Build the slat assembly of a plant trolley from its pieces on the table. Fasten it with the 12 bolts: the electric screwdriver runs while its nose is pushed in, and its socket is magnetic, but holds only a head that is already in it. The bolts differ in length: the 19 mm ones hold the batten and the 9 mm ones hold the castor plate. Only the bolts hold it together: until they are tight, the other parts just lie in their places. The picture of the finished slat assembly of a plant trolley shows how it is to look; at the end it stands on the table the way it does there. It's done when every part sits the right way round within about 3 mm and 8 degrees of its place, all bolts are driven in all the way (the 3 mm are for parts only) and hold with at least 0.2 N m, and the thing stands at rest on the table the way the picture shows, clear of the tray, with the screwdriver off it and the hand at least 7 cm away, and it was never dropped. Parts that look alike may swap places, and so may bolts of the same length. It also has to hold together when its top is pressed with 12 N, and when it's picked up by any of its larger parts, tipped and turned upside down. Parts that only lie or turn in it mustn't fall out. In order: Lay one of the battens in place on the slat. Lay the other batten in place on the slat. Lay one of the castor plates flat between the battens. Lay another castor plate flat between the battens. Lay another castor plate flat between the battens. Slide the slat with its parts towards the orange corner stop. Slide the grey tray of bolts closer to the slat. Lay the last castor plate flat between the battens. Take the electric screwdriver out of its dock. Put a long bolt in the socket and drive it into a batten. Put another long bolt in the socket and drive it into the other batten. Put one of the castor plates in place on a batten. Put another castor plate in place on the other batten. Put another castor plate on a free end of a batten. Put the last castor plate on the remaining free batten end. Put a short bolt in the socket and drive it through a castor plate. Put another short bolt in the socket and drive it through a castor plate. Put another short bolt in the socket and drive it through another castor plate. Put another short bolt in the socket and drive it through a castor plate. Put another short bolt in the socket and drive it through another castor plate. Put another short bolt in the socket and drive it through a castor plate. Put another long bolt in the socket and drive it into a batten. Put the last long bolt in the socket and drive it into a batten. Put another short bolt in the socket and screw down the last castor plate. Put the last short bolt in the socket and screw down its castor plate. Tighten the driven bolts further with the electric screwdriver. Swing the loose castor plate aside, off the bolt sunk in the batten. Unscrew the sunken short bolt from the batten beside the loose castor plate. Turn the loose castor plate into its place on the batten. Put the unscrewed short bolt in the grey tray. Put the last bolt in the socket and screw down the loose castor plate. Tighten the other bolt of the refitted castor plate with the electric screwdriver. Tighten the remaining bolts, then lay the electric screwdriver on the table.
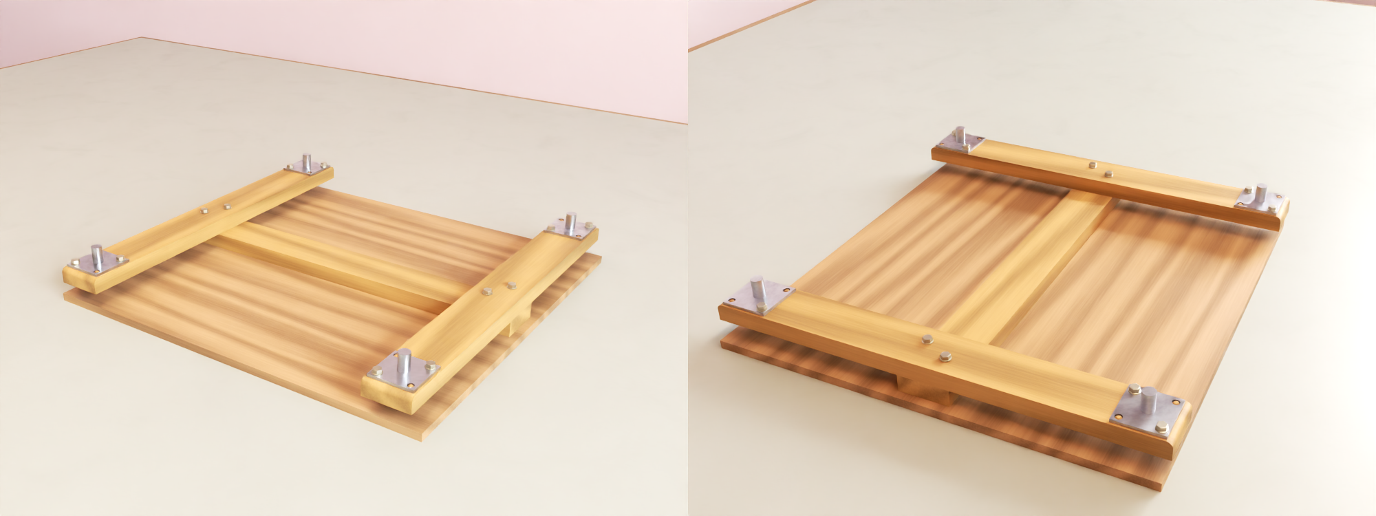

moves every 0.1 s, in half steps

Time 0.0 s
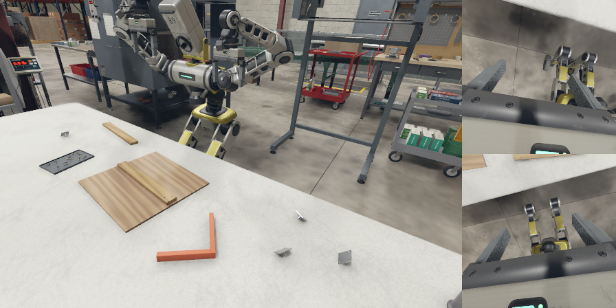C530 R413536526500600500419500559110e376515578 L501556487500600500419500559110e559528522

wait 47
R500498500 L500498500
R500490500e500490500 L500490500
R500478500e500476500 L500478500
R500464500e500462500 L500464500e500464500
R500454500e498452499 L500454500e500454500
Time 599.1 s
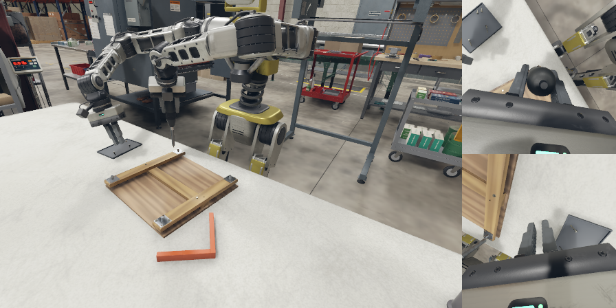C530 R403605447527596492404527497012e394528520 L451575457493590543599500516036e514510396

R466522528492432528500
R466522528497432528500
R467522527499432528500
R471526524500440523500
R475532522501450517500
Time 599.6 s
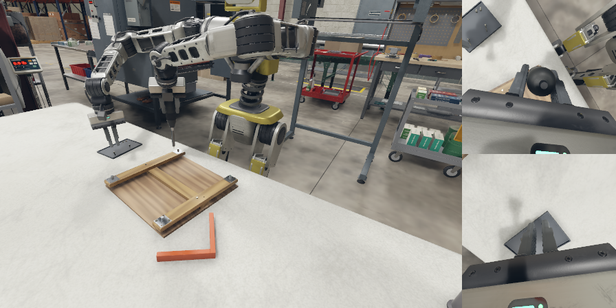C530 R395611455506600498420504441012e394528522 L451575457493590543599500516036e514509396

R483532516502466513500
R490530508502482508500
R497524505501492503500
R499516502e500500493
R500508500500500500500
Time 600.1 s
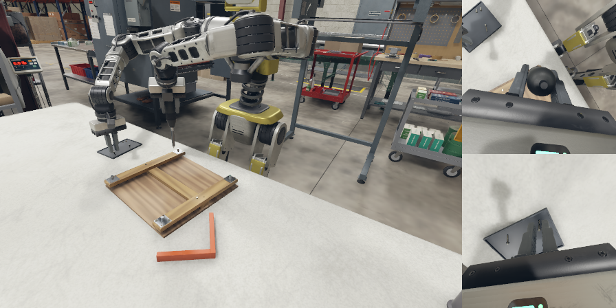C530 R392618457500600500431500427012e395530521 L451575457493590543599500516036e514509396

hold
R500500500
hold
hold
hold
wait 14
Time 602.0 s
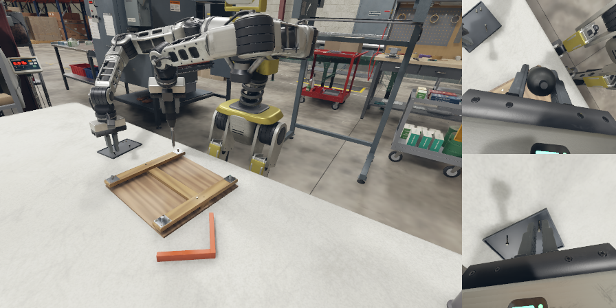C530 R392618457500600500431500428012e395530521 L451575457493590543599500516036e514509396

R500502500 L500502500
R502508501 L500510500
R502514501 L500516500
R500516500 L500514500
R500512500 L500508500e499500502
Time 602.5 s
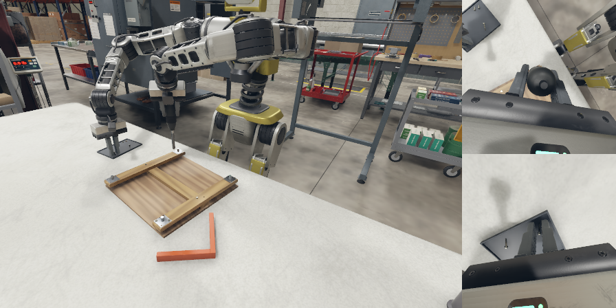C530 R392621457500600500431500428012e395531520 L451578457493590543599500516036e514511396

R500508500e501504498 L500504500
R500504500 L502502501
R498502499 L501500503
R500504500500500500488
L498498499
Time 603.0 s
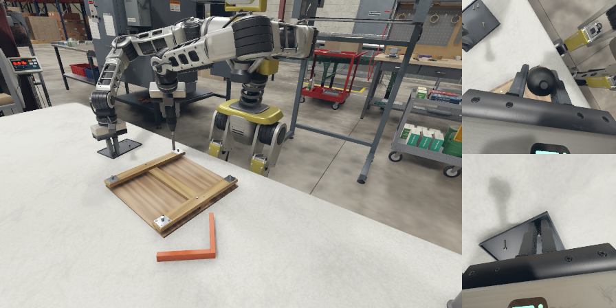C530 R392622457500600500431500428001e395532520 L451579457493590542599500516036e513510396

L498498496503500499500
L501498498
L502498504
L499498502
L496498500
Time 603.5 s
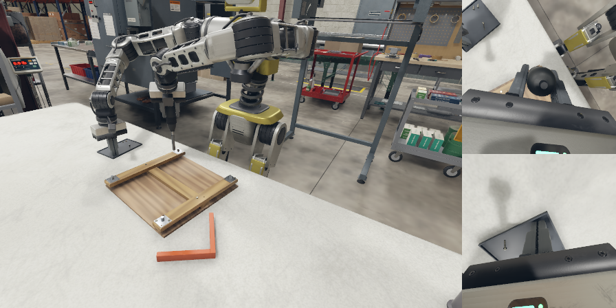C530 R392622457500600500431500428002e395532520 L451579457494590543599500516036e513511396

L499498497
L504500498
hold
L500500500
hold
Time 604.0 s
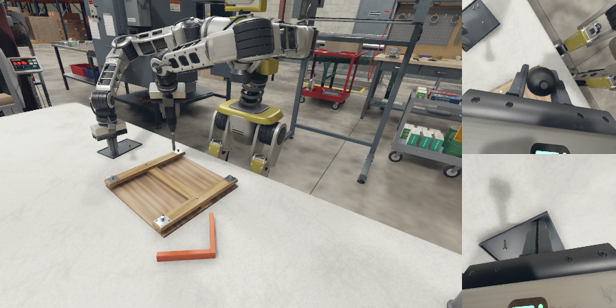C530 R392622457500600500431500428002e395532520 L451580457493590543599500516036e514511396

L499498502
hold
hold
hold
hold
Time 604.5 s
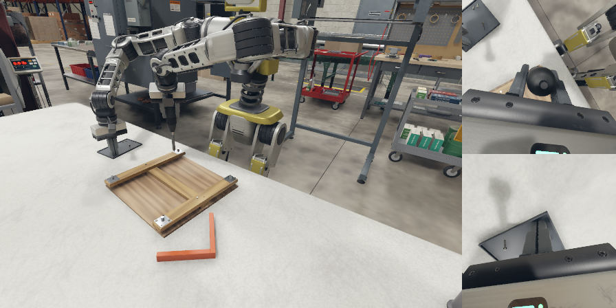C530 R392622457500600500431500428002e395532520 L451580457493590543599500516036e513511396

hold
hold
hold
hold
hold
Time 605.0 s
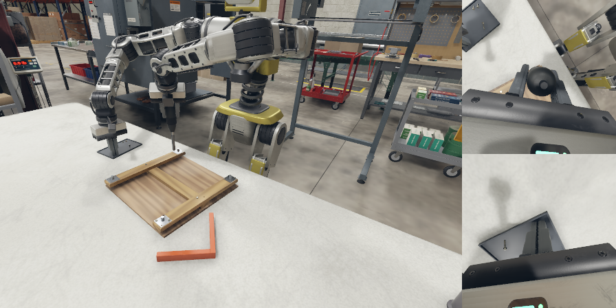C530 R392622457500600500431500428002e395532520 L451580457493590543599500516036e513511396

hold
R500500500 L500500500
R501492503 L500502500
R501482503500502500500 L500506500
R500468500499506497500 L500506500
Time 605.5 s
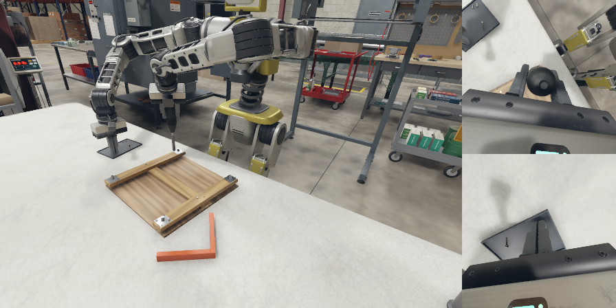C530 R392620457500600500431500428002e395531521 L451580457494590543599500516036e513512396

R501460498499514494500 L500508500
R499460497497528489500 L500512500
R501466498499542483500 L500512500
R502474497499556476500
R504480498502564471500
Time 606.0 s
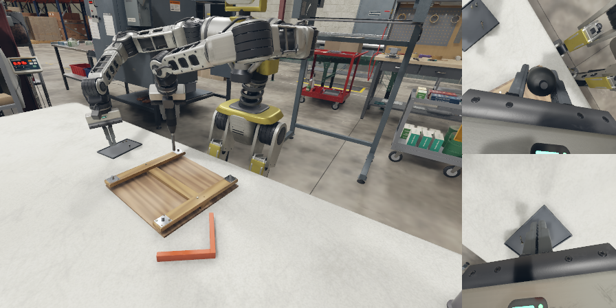C530 R393611457512599496413509452002e394528525 L451581457494590543599499516036e513512396

R504482498504568467500e499496509
R503480495506570468500 L500508500
R503480495510568469500
R504482498514566466500
R504482498518564464500
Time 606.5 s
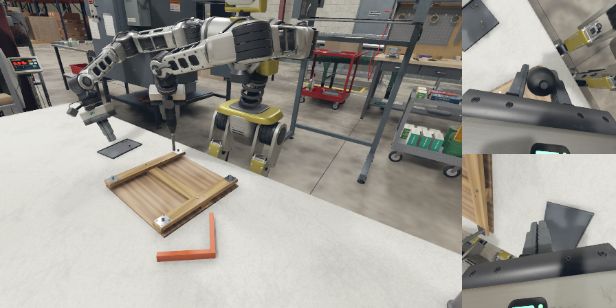C530 R394605456538591487411540519002e394528526 L451581457494590543599499516036e513512396

R502482497520562463500
R502482497524560461500 L500508500
R504482498527560460500
R502480497529558461500e501502491
R501482498531554461500 L500508500
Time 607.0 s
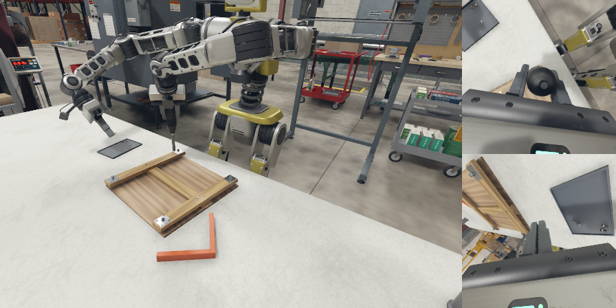C530 R394600455560577480454554571002e395530525 L451581457494590543599499516036e513512396

R499482497533552457500 L500510500
R501482498536550457500
R501482498541548457500
R501482498543544456500 L500510500
R500482496545542455500
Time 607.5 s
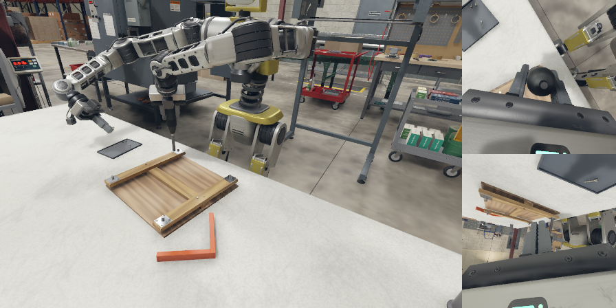C530 R395595455577558474510530595002e395533520 L451582457494590543599499516036e513513396

R499482497545538455500
R499484497541532460500
R499486497534524467500e510524480
R501490498524516477500
R500496500514508485500
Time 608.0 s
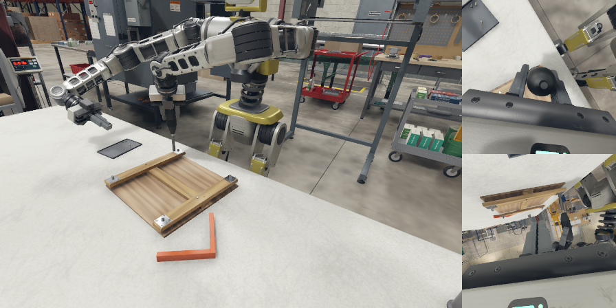C530 R395591454586542469536493593002e397539514 L451582457494590543599499516036e513513396

R501498498 L500510500
R501500498
R500500500500500500500
hold
hold
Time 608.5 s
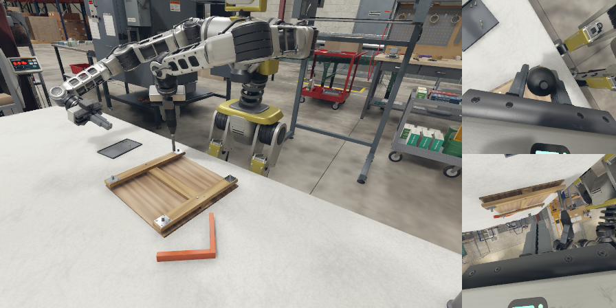C530 R395591454586540470537491593002e398539513 L451582457494590543599499516036e513513396

hold
hold
hold
hold
L500510500
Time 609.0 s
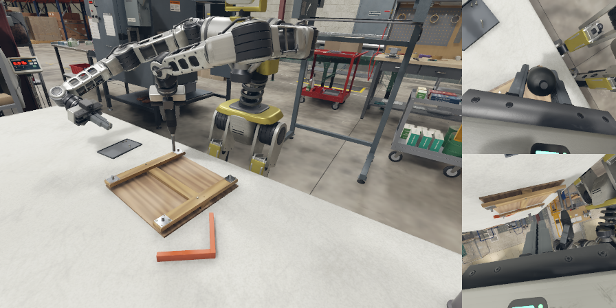C530 R395591454586540470537491593002e398539513 L451582457494590543599499516036e513513396

hold
hold
hold
hold
L500510500
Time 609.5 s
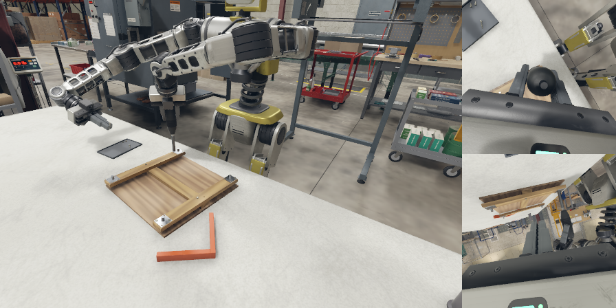C530 R395591454586540470537491593002e398539513 L451582457494590543599499516036e513513396

hold
hold
hold
hold
hold
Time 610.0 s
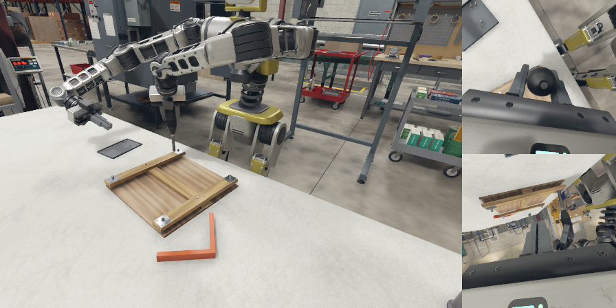C530 R395591454586540470537492593002e398539513 L451582457494590543599499516036e513513396

L501510498
hold
hold
hold
hold
